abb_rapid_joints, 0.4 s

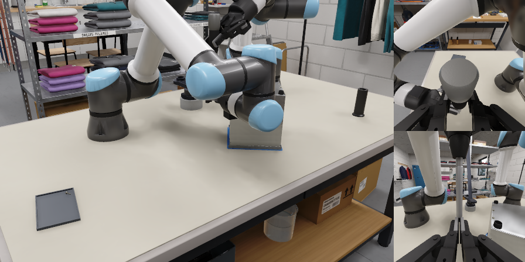R joints 1 36 81 31 75 1, 435 -217 215, -97 25 -6, 25 97 0, 2. L joints 37 13 98 151 49 -38, 413 -205 366, 0 -82 -57, -100 0 0, 29. Camera 1220 -866 521, -74 54 -39, 59 81 0
T_ROB_R: MoveAbsJ [0.6,36.2,80.6,31.3,74.6,1.2], vmax, fine, tool0;
T_ROB_R: g_MoveTo 1.7;
T_ROB_L: MoveAbsJ [36.5,13.0,97.7,151.4,48.8,-37.6], vmax, fine, tool0;
T_ROB_L: g_MoveTo 28.6;

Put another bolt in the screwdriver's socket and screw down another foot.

T_ROB_R: MoveAbsJ [0.6,36.2,80.5,30.9,74.6,1.1], vmax, fine, tool0;
T_ROB_R: g_MoveTo 0.0;
T_ROB_L: MoveAbsJ [36.5,13.0,97.5,150.9,48.8,-37.7], vmax, fine, tool0;
T_ROB_L: g_MoveTo 18.8;
